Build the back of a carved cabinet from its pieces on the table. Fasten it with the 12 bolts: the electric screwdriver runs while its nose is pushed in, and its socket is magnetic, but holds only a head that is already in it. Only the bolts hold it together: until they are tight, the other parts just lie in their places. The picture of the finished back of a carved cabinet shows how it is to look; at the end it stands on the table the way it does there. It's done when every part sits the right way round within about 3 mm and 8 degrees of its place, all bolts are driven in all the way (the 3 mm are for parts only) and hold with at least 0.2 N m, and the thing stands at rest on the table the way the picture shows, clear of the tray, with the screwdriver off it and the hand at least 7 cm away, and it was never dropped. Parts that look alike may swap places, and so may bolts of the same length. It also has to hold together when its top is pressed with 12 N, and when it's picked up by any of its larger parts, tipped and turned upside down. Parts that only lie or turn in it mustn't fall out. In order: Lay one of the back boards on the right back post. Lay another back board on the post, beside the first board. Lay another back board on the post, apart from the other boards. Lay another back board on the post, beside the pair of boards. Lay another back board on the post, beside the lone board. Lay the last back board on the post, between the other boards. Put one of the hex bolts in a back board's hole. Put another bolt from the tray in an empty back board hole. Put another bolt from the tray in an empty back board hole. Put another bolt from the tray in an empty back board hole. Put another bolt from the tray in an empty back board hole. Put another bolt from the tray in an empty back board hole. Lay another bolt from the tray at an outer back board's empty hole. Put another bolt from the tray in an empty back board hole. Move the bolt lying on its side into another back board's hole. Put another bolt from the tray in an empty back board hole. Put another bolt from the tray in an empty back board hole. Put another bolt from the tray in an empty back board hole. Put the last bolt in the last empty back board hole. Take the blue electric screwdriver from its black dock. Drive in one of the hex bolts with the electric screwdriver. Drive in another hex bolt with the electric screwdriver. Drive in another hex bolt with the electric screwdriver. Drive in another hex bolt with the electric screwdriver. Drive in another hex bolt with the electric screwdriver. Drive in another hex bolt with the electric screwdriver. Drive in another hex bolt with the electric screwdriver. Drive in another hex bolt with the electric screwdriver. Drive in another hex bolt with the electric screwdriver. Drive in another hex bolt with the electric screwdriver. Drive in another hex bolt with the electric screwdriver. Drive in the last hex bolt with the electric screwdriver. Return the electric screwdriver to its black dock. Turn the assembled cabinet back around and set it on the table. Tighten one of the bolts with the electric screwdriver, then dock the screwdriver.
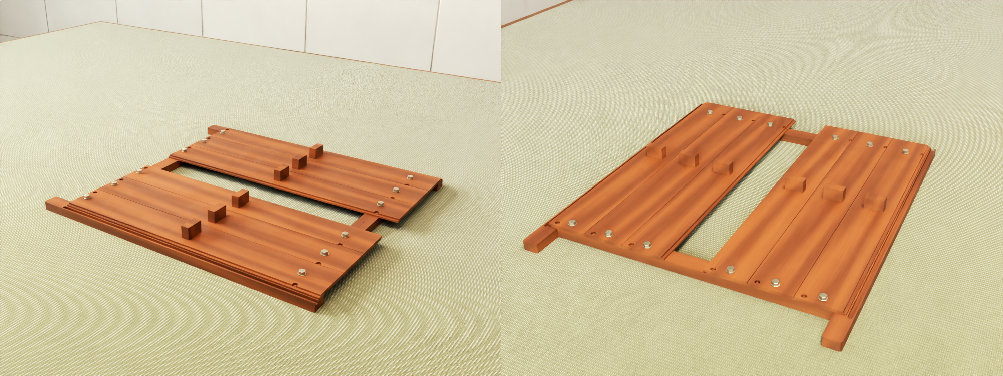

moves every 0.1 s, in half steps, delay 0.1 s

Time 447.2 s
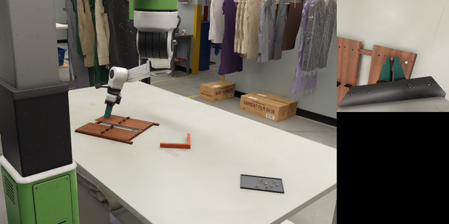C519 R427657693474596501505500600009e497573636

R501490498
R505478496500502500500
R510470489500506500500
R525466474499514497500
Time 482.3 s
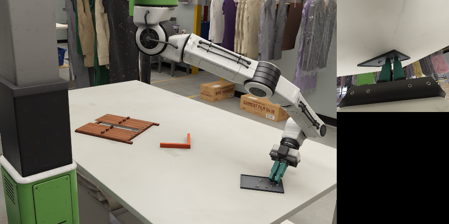C519 R601657533453566442578500437010e580564529

hold
hold
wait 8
R500498500
R499492502
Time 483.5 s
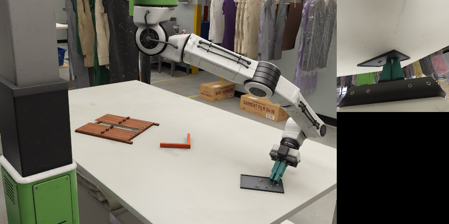C519 R601657533453566442578500437006e580564529

R497480501504500497500
R496470503508498493500
R494468508517494489500
R486470518527490483500
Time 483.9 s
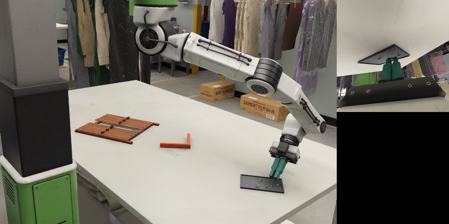C519 R600653534456571444579500438006e580556522

R475474530535482475500
R464476544542472475500
R453480561545462478500
R444484572541456481500e473474443
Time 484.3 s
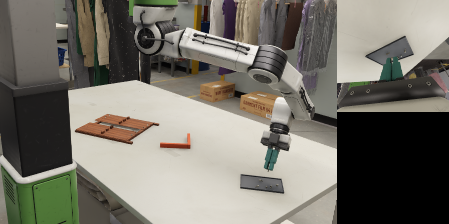C519 R594647542478590461588501453006e574544505

R438488580536452487500
R432490584532450494500
R432492587529448497500
R432494588526448498500
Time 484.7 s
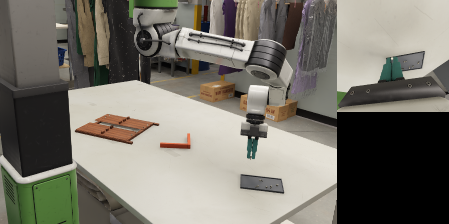C519 R582645557496598480599501483006e572542500

R431494590522446500500
R429496589521444504500
R430498587517444507500e521524547
R431498586515446506500
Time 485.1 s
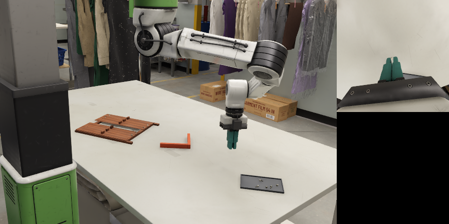C519 R566644579500600498596501529006e577546509

R430498587512446506500
R431500590512444506500
R433498589512446508500
R435498586509448509500
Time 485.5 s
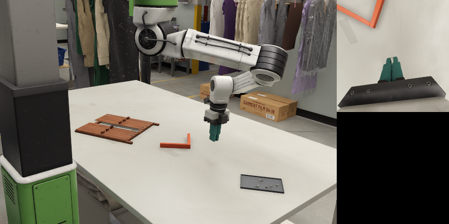C519 R550644598494600507576500565006e583550527

R436500584505448507500
R435502586505446507500e507524607
R432502587505446507500
R432502584505448507500
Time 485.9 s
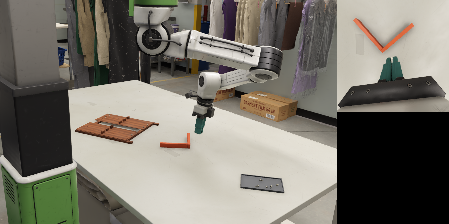C519 R538644614487599507549501587006e585554544

R433500582503448506500
R435498581502448505500
R436500584502450505500
R440504586500450504500e462522609
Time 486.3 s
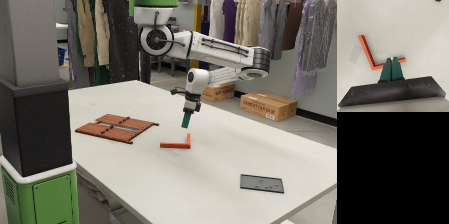C519 R522644635479598501506500600006e580558575

R440506586500448504500
R439508588500448504500
R437508587500450504500
R436510584501450503500
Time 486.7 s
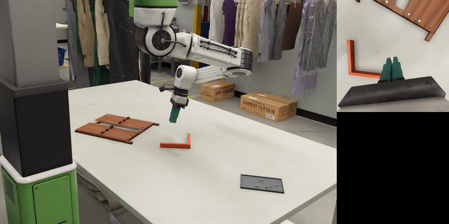C519 R510645651477597493472500596006e571561593

R437512582501450503500
R438516580499450502500
R443518570500456500500
R452518558502462501500
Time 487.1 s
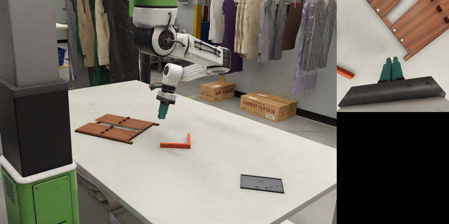C519 R496648669479596483439500579006e553564615

R468516540502474501500
R481514524501484498500
R492508512501492498500
hold
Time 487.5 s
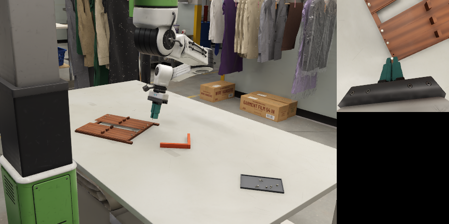C519 R488652679483596479423500564006e538566625

R500500500502500501500
hold
hold
hold
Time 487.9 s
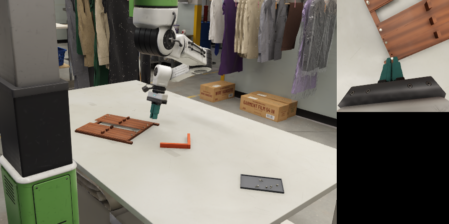C519 R488652679483596480423499563006e539566625

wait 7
R499500497
R497504496
R496506495
R495508493
R495508493
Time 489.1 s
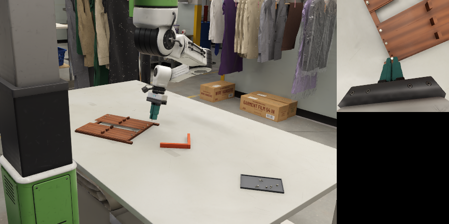C519 R487653678483596480423499563006e539567625

R497508494
R498506495
R499504497
R500502500
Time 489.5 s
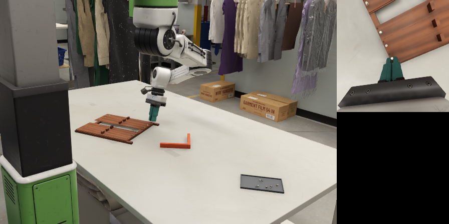C519 R487655677483596480423499563006e539568624

R500502500
hold
R502502501
hold
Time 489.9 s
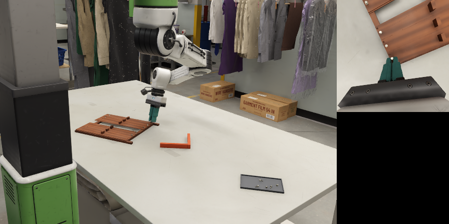C519 R487655677483596480423499563006e538568624

R500502500
hold
R500502500
hold
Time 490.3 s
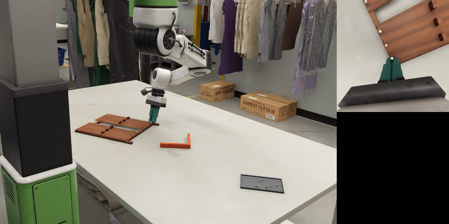C519 R487656677483596480423499564006e538569624

R498502499
hold
R500502500
hold
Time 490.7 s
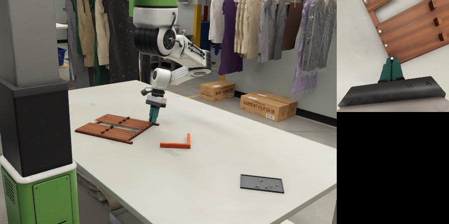C519 R487656677483596480423499564006e538569624

hold
hold
hold
hold
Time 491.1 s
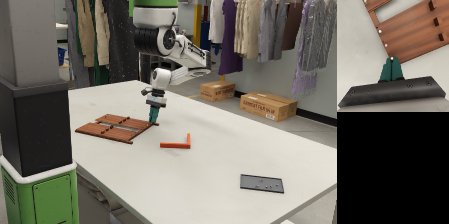C519 R487656677483596480423499563006e538569624

hold
hold
hold
hold
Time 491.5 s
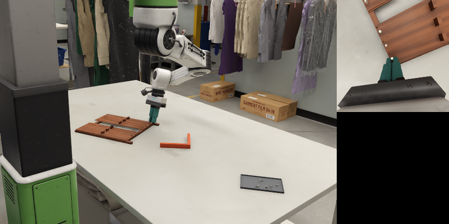C519 R487656677483596480423499563006e538569624

hold
hold
hold
hold
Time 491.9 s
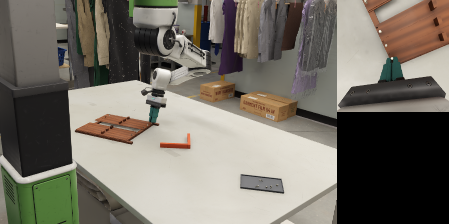C519 R487656677483596480423499563006e538569624

hold
hold
hold
hold
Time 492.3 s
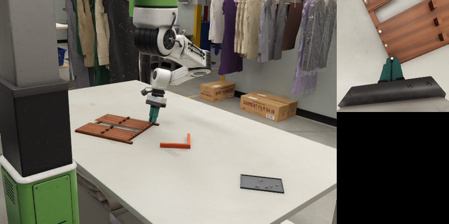C519 R487656677483596480423499563006e538569624

hold
hold
hold
hold
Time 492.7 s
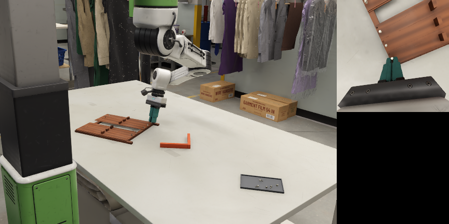C519 R487656677483596480423499563006e538569624

hold
hold
hold
hold
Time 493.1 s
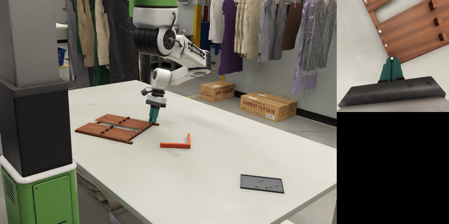C519 R487656677483596480423499563006e538569624

R500504500500500500514
R500504500500500500504
hold
hold
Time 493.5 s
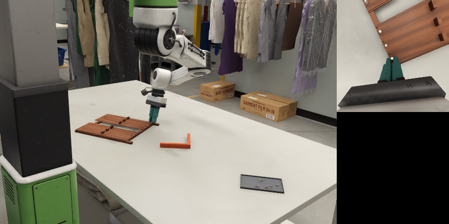C519 R487657677483596480423500563015e538569624

hold
hold
R500498500
R500494500
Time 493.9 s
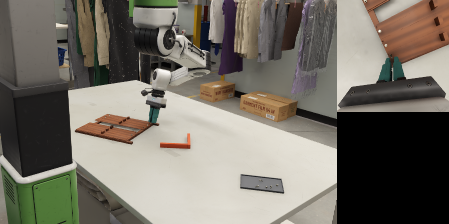C519 R487657677483596480423499563010e538569624

R501490498
R502482496500502500500
R505474491501506498500
R511470479501516498500
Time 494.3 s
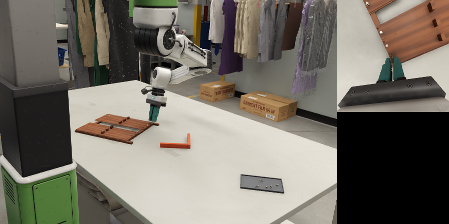C519 R487654677483596480423499564010e539568624

R520468461501526498500
R535472441502540496500
R546478425505552496500
R552484417503558495500
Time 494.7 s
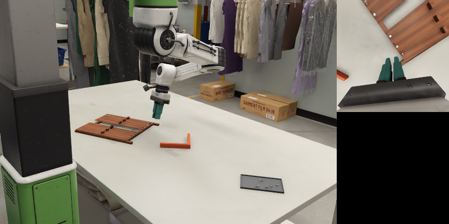C519 R494648664481597488445500584010e556563613

R553488415501560494500
R553492415501562494500e569488410
R553494415501564494500
R553496415499564493500
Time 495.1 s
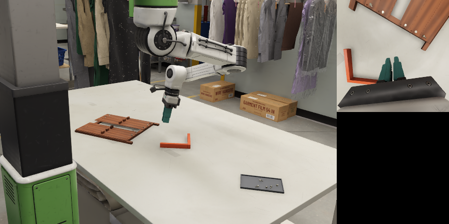C519 R505646648482598497483500599010e569560598

R554498413497562492500
R553496410497562492500e540492401
R551496410497562492500
R551496410497564494500
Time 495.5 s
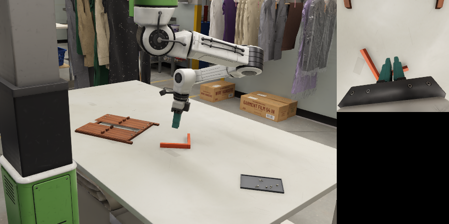C519 R518645627489599504535500594010e581557572

R553498410495566493500
R553498410494566495500
R553498410494564495500
R554498409494564495500
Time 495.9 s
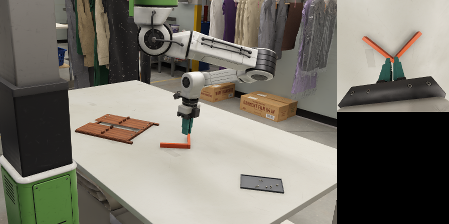C519 R528644610494600505571501570010e584556554

R556498405491566495500e489494375
R557498403493566496500
R554500404493564496500
R554502409492564498500
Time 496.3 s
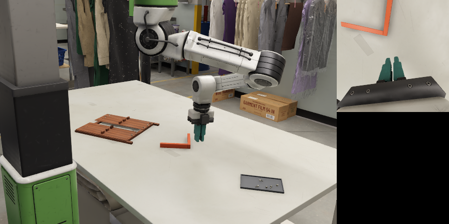C519 R542644587500600501597500522010e580553520

R555500411491564500500
R556500410491564500500
R557500408491564500500
R558502411492564503500
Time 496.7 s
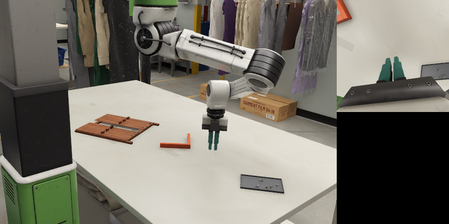C519 R552644569499600495598500480010e573550503

R557502412494564503500e442486420
R557502412494564503500
R556502410494564503500
R554504409493562505500
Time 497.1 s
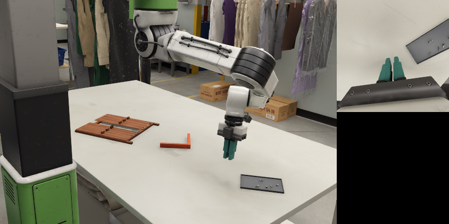C519 R566645548492599492573500432010e557545482

R551512411495562506500
R546512420495556504500
R541512429497548505500e462512473
R532510447498536504500
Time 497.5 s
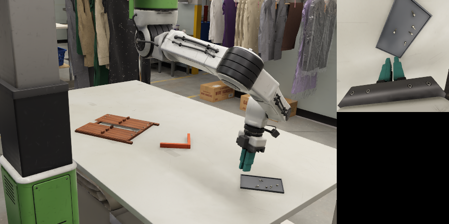C519 R575647532485599493542500409010e550545476

R520508465499524502500
R508506484498512499500
R503502495498504499500
hold
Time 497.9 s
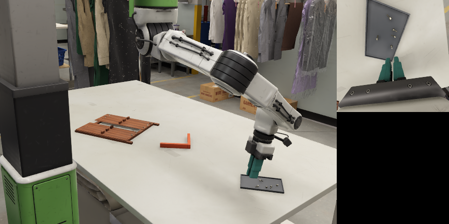C519 R579649525483598495527500404010e546547473

hold
R500498500
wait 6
R500502500501500503500
R502502501498500508500
R504506500495500518500
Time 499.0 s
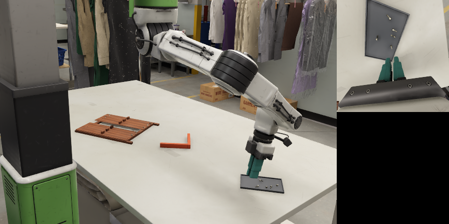C519 R579649525481598495527500404010e547547474

R504510500492500528500
R506514501489500535500
R508514502487500543500
R510514503488500545500
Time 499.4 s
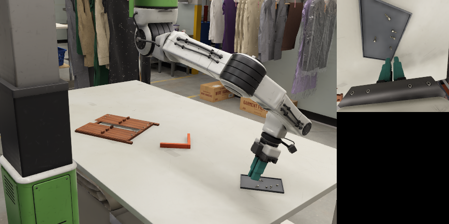C519 R580651525464593489527500404010e554550481

R512512504488500545500
R512512504489500539500
R510512503490498533500
R506508501493500521500
